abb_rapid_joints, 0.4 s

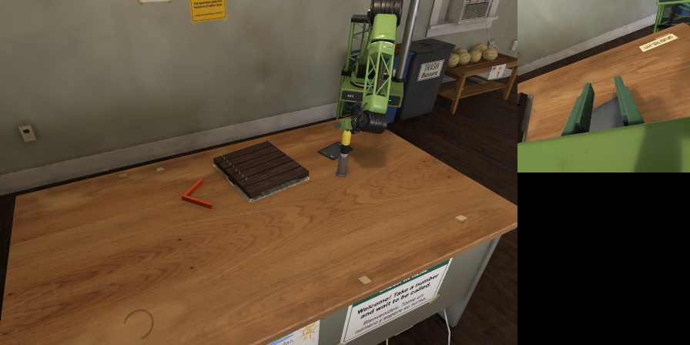R joints -5 51 97 -31 91 -16, 741 -62 120, -68 -58 -45, -63 78 -4, 35. Torso joints 569. Base. Camera 2298 62 876, -79 -26 -56, -31 95 -1
MoveAbsJ [-5.2,50.6,96.7,-30.6,91.0,-15.7], vmax, fine, tool0;
g_MoveTo 34.7;
Set_torso [569.4];
Set_base [0.0,0.0,0.0];

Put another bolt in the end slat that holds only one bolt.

MoveAbsJ [-6.7,56.0,99.0,-31.7,87.8,-13.8], vmax, fine, tool0;
Set_base [0.2,-0.1,0.0];
